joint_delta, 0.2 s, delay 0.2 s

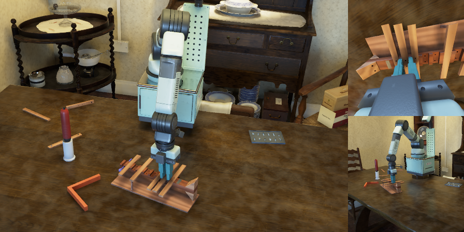R joints -18 51 -7 107 24 22 5, 455 86 71, 2 6 -100, -24 -97 -6, 16. Camera 1684 339 1072, -84 -16 -51, -21 98 4

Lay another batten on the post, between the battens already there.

R478506480493494512517484
